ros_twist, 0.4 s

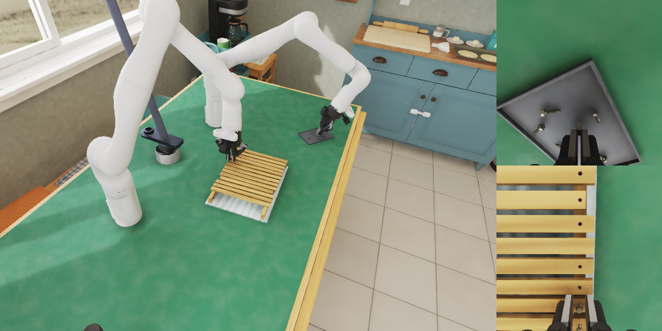R 278 48 77, 0 0 -100, -100 -8 0, 12. L 559 461 34, -32 -14 -94, 39 -92 0, 2. Camera 678 -801 889, -26 69 -67, 92 40 5

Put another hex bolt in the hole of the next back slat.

right_twist: {linear: {x: 0.018, y: 0.019, z: 0.048}, angular: {x: 0.07, y: 0.00, z: -0.02}}
right_gripper: {position: 0.012}
left_twist: {linear: {x: -0.019, y: -0.024, z: 0.063}, angular: {x: -0.08, y: -0.05, z: -0.17}}
left_gripper: {position: 0.001}
